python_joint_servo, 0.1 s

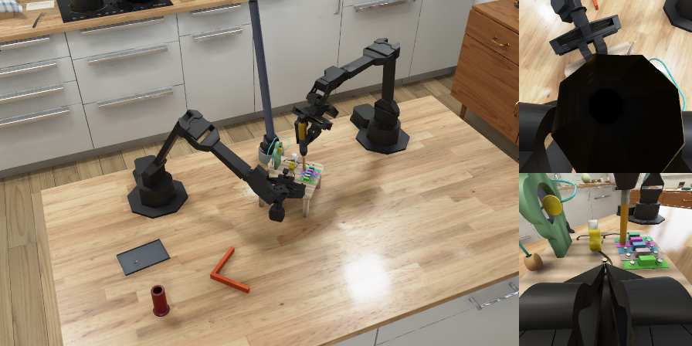R joints 41 32 91 67 83 56, 268 -43 108, -68 62 -38, 67 75 1, 2. L joints 69 8 83 0 62 -2, 239 13 228, 16 -41 -90, -94 -34 -1, 28. Camera 1589 -671 1310, -73 28 -63, 37 93 -1
right.servo_j([0.714, 0.557, 1.595, 1.175, 1.454, 0.976])
right.gripper.move(0.002)
left.servo_j([1.197, 0.137, 1.454, 0.000, 1.090, -0.028])
left.gripper.move(0.028)

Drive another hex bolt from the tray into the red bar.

right.gripper.move(0.000)
left.servo_j([1.197, 0.162, 1.409, 0.001, 1.133, -0.029])
left.gripper.move(0.023)
